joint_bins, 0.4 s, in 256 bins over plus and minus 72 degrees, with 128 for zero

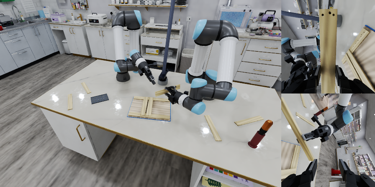R joints 29 6 137 211 68 103, 414 28 282, 58 74 -35, 49 3 87, 54. L joints -4 17 110 54 43 -80, 392 134 192, -60 -78 -20, 16 13 -98, 36. Camera 1223 292 805, -73 -32 -60, -39 92 -3

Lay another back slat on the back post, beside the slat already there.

128 128 128 129 128 129 161 136 163 89 67 122 113 96
